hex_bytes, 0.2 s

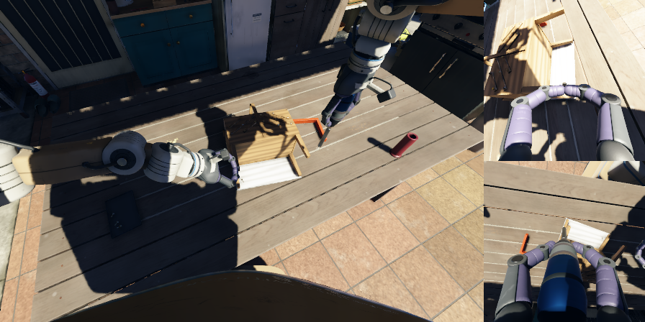R 244 377 396, -1 100 0, -87 -1 -50, 22, tips 0 -21 145, 0 18 146. L -15 512 329, 64 68 37, 24 28 -93, 0, tips 0 7 130, 0 -6 131. Base. Head 0 55. Camera 686, 0 82 57, 100 0 0

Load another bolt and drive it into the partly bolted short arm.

8027FC801800800800F0B8008008008008008009BC83A8FD8588E16DCFFF800800800800800800800800800800800
